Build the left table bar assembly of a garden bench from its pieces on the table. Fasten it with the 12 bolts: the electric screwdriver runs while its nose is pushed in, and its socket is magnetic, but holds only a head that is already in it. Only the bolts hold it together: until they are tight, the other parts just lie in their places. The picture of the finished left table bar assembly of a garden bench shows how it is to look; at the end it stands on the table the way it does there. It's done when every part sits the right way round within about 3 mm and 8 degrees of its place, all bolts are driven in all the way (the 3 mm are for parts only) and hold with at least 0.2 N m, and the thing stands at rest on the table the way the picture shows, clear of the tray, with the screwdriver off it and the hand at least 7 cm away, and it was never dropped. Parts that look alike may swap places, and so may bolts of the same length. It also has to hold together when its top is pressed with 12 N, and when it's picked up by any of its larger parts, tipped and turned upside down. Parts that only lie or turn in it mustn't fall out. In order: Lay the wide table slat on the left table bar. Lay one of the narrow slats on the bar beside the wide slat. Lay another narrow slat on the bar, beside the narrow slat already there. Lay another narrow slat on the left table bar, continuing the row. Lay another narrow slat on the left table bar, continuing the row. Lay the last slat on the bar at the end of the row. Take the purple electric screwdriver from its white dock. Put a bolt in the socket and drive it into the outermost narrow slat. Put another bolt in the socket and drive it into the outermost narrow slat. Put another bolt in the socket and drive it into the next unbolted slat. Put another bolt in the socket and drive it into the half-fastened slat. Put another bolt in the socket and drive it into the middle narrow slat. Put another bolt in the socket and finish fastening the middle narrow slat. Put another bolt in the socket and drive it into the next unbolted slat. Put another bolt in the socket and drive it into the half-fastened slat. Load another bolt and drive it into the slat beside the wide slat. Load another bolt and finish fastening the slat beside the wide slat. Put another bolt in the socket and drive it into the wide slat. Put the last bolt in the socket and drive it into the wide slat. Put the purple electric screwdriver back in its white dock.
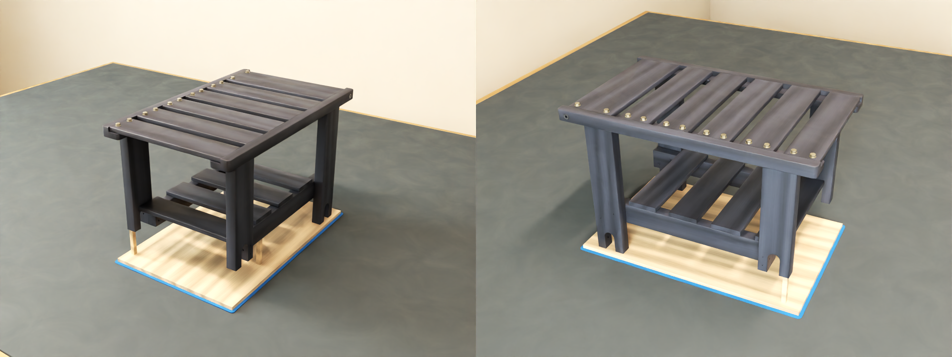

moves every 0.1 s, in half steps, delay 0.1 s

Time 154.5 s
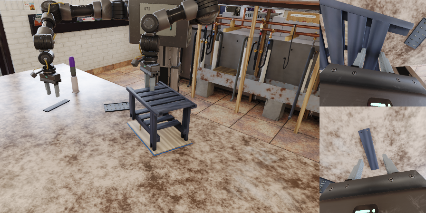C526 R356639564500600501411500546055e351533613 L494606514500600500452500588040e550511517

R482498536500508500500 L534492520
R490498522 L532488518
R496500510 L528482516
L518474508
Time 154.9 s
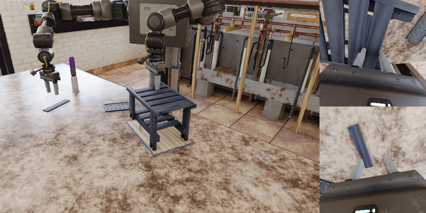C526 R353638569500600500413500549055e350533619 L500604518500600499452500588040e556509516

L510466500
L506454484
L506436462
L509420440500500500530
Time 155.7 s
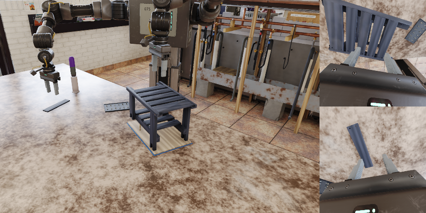C526 R353638569500600501413500549055e350533619 L504579500499600500451499587070e559491522

L513426418
L513428416500498500500
L515430422
L513440434
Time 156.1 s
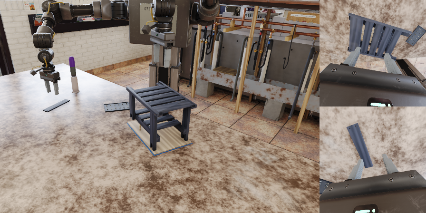C526 R353638569500600501413500549055e350533619 L506564483499600501450499587070e553486525

L508454454498498498500
L504474474
L502488490
hold
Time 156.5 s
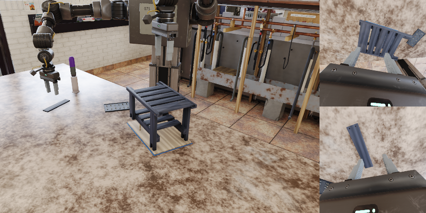C526 R353639569500600501413500549055e350533619 L507558477500600500449500586070e546484527

hold
hold
hold
R502500496 L504500500 B500500506
R510500482500496500500 L520500500500496500500 B500500518
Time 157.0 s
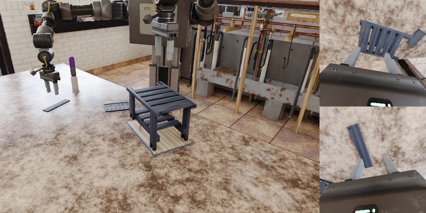C526 R353639569500600501413500549055e350533618 L507558477500600500449500586070e547484528

R520498462500494500500 L542500500500492500500 B500500529
R526496458500492500500 L550502498500492502500 B500500526
R514496482500496500500 L526502498500498502500
R490500520500504500500 L482500500500504500500
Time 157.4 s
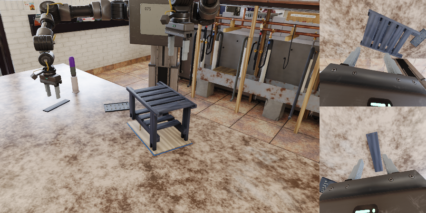C526 R362638553500600501408500539055e354534602 L525558477499600500440500580070e562483530

R470504542500508500500 L448496504500508498500
R472506538 L450496504
R486502520500504500500 L476498500500504500500
hold
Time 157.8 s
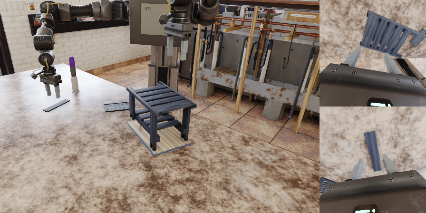C526 R357639559500600501409500542055e352534608 L517558478500600500444501583070e554484530

hold
R506496498
L496498502
R496502502
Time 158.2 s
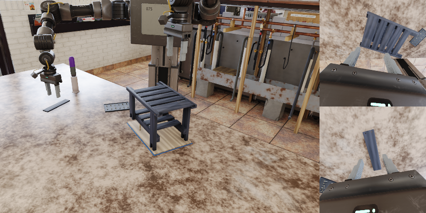C526 R359638559500600501410499543055e352533608 L519558477499600500444500583070e554484530

L498500500
hold
R504498498
hold
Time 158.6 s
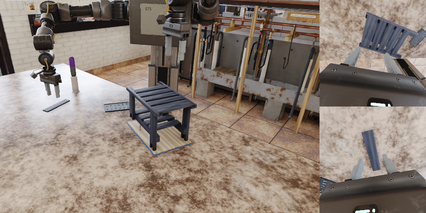C526 R358638559500600501410500543055e352533608 L518558477500600500444500583070e554484530

hold
hold
hold
hold
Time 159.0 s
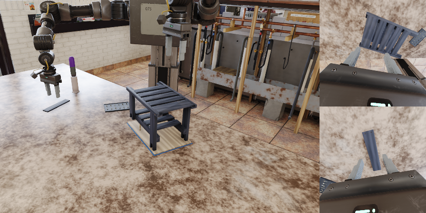C526 R358639559500600501410500543055e352534608 L518558477500600500444500583070e554484530

hold
hold
hold
R500504500
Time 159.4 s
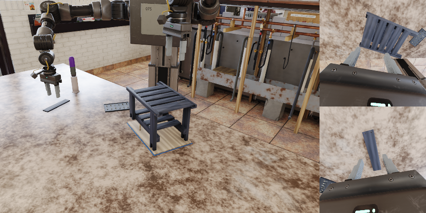C526 R358639559500600501410500543055e352534608 L518558477500600500444500583070e554484530

R500512502
R500528502
R498552502
R498564502
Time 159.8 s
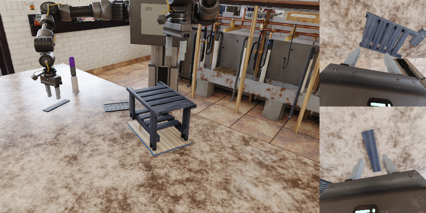C526 R358642559500600501410500543055e352535608 L518558477500600500444500583070e554484530

R500558500
R502542498498500500500
R502526498
R500516502
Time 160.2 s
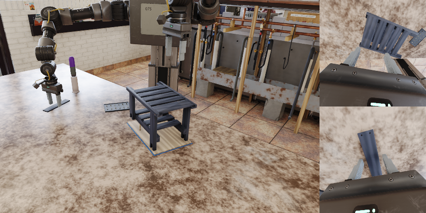C526 R358653559500600501410500543055e354541604 L518558477500600500444500583070e554484530

R500508502
R498506500
hold
hold
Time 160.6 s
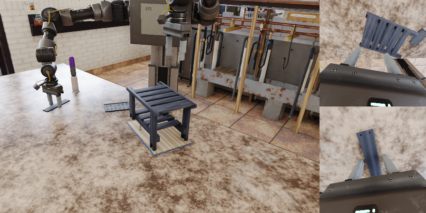C526 R358654560500600500410500543055e354542604 L518558477500600500444500583070e554484530

hold
R498504500500500500471
hold
hold
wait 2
